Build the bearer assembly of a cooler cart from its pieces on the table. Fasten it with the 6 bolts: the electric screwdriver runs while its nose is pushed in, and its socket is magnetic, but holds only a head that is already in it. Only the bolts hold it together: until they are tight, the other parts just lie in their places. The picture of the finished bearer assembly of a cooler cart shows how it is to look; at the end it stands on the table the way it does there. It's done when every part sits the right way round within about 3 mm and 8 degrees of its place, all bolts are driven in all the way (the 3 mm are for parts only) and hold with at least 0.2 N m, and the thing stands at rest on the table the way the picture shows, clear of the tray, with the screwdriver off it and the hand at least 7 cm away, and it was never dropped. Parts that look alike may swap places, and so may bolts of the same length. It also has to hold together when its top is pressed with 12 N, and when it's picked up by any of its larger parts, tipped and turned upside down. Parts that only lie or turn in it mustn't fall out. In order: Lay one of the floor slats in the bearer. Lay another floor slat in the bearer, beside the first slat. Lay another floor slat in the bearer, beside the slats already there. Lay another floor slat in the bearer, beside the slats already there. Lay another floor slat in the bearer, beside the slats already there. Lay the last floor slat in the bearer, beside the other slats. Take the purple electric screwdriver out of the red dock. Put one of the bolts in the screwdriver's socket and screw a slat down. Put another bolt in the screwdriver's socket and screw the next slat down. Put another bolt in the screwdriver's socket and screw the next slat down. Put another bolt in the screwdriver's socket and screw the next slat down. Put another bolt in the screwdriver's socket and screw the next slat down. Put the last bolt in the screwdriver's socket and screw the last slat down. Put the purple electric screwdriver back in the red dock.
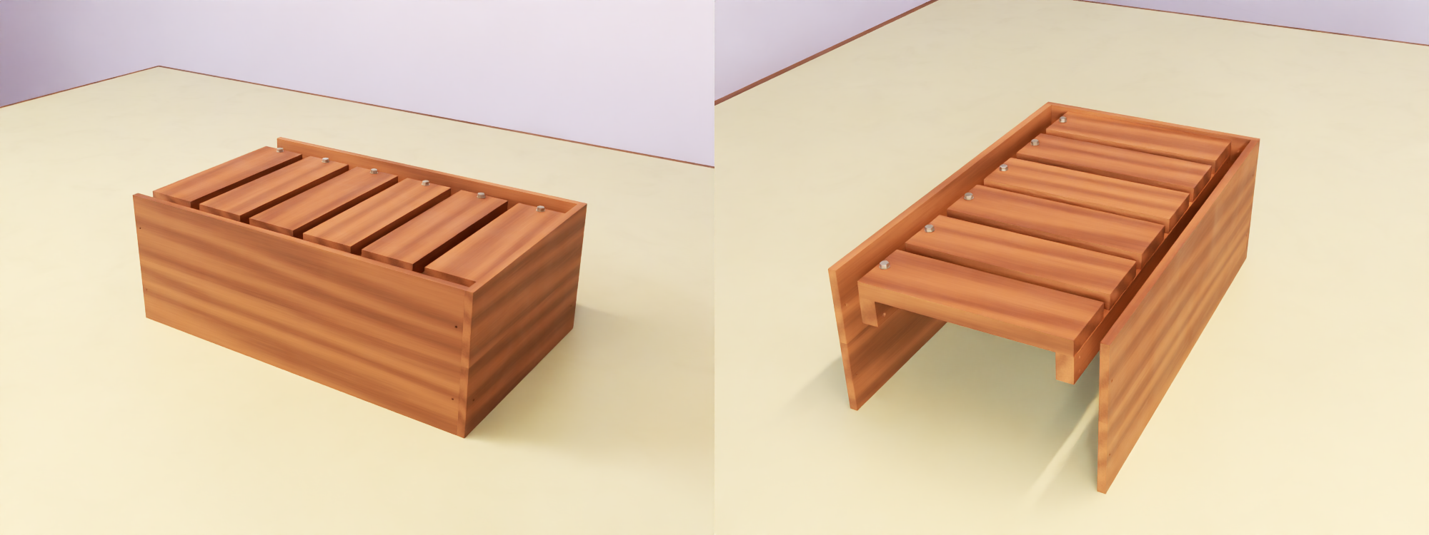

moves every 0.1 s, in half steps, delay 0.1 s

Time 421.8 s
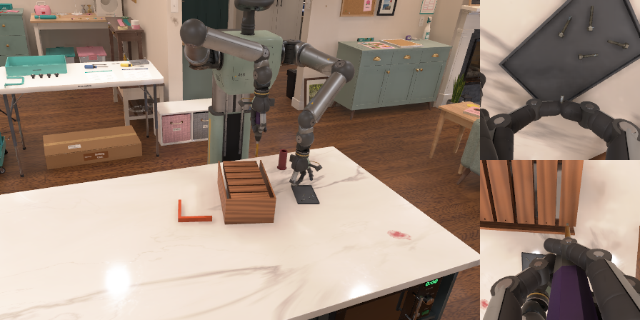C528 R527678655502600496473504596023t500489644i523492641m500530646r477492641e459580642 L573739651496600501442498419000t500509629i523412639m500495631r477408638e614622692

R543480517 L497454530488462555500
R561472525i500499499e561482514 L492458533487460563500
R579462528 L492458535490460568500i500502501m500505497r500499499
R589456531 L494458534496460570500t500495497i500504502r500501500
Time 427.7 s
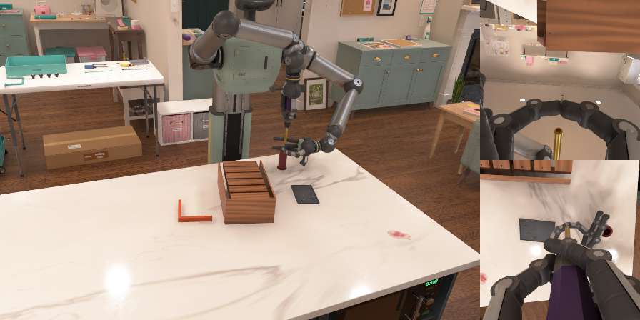C528 R558665665502600495473505596023t500489644i523492641m500530646r477492641e487573652 L557708668408500460540500408000t500509629i523412640m500495631r477412639e645655754

R494496500500534500500e500484513 L496484501
R494496500500540500500 L495478503
R494496500500538500500 L495474503
R496496501501524498500i500499499 L498476501e505484497
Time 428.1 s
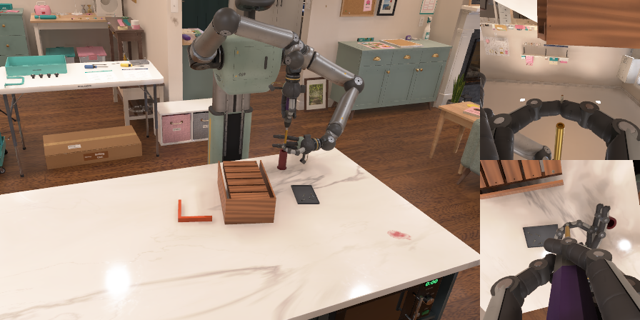C528 R558665665500600495497505600023t500489644i523492641m500530646r477492641e487571654 L557705668408500460540499408000t500509629i523412640m500495631r477412639e646654755

L498482501
R498496501500502500500 L498486501
L498494501
hold
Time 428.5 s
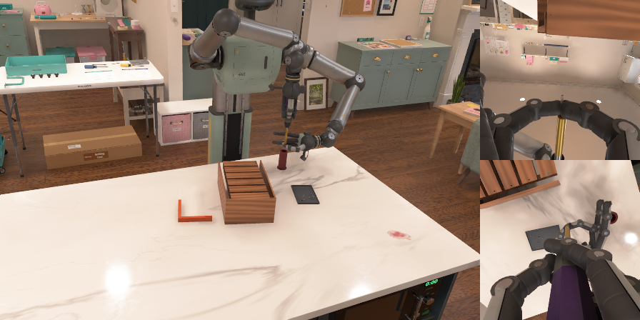C528 R558665665500600495504505600023t500489644i523492641m500530646r477492641e487571654 L557702668408500460540500408000t500509629i523412640m500495631r477412639e647651755

hold
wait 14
Ri500500501 L500498500
L502500501
hold
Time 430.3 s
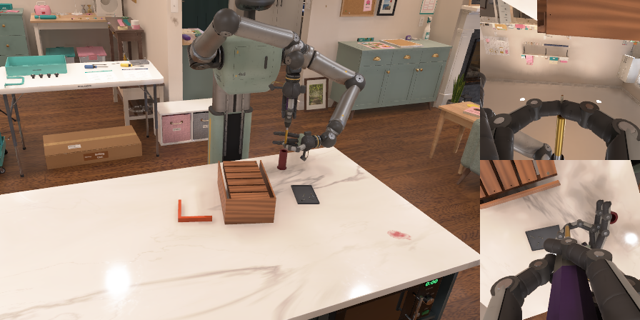C528 R558665665500600495504505600023t500489644i523492641m500530646r477492641e487571654 L557702667408500460540500408000t500509629i523412640m500495631r477412639e647651755

Ri500499499
L498498501
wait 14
L498496501499500502500
L498492501
L498490501499500504500
